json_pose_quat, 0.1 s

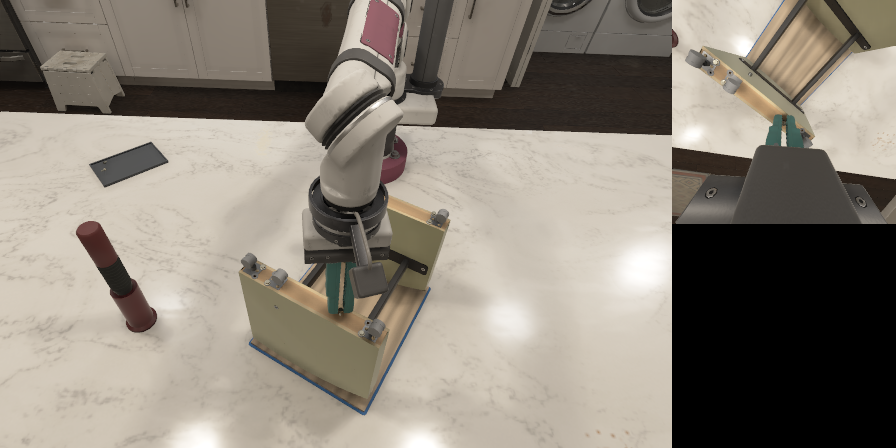R 530 -79 202, 0 0 -100, -10 100 0, 6. Camera 796 -96 610, -69 2 -72, -1 100 4
{"arm": {"position": [0.530, -0.079, 0.202], "rotation": [0.001, 0.050, -0.999, -0.002], "gripper": 0.006}}

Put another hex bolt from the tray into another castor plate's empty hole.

{"arm": {"position": [0.531, -0.078, 0.206], "rotation": [0.001, 0.047, -0.999, -0.002], "gripper": 0.000}}
